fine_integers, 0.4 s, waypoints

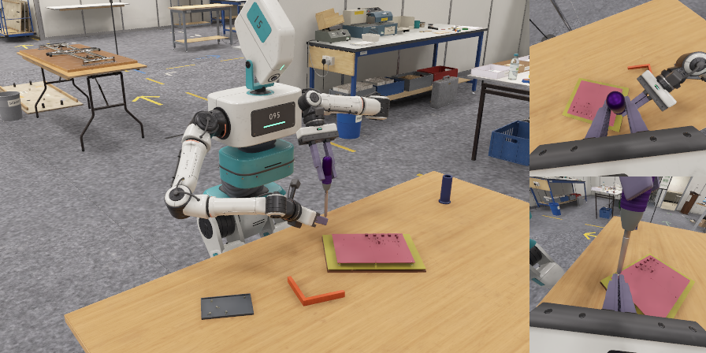R 432 -29 114, -8 86 -51, 100 9 0, 2. L 436 -17 275, 53 -18 -83, -32 -95 0, 32. Base. Camera 1537 -1153 925, -72 58 -38, 63 78 -2
43189,-2880,11402,-15106,-16482,-8539,166,43582,-1679,27533,28799,-4710,8869,3176,0,0,0

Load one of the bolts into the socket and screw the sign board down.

43167,-2902,11531,-15068,-16443,-8587,0,43556,-1416,27594,30587,6280,9415,28,2,-1,0
